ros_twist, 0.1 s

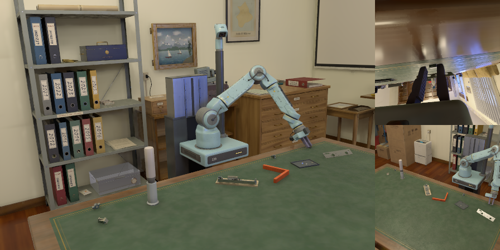R 430 454 16, 61 13 -78, -20 98 0, 20. Base. Camera 1629 -1066 608, -84 49 -24, 52 86 -4

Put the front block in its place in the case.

twist: {linear: {x: 0.000, y: 0.000, z: 0.000}, angular: {x: 0.00, y: 0.00, z: 0.00}}
gripper: {position: 0.009}
cmd_vel: {linear: {x: 0.000, y: 0.000}, angular: {z: 0.00}}
